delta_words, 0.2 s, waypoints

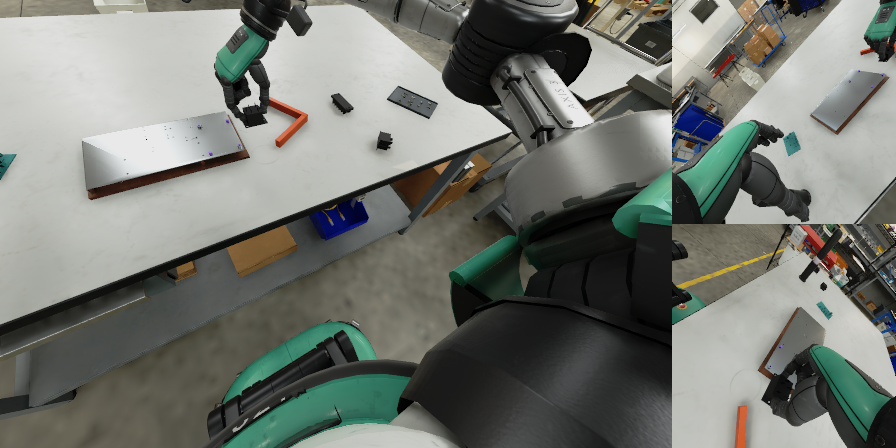R -135 311 438, 9 99 7, -85 11 -51, 17, tips 15 26 124, 15 70 126, 6 45 64, -10 43 56, -22 42 51. L -482 118 102, 0 100 0, 25 0 -97, 96, tips 15 12 123, 21 -106 124, 4 -106 125, -13 -107 122, -28 -104 102. Base. Head -30 47. Camera 402, 11 86 49, 99 -13 0

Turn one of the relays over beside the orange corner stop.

R right 1 close 2t500501500i499499500m500500499r500500500l500500500 L right 1 up 1 ccw 1 B492484500 E501500
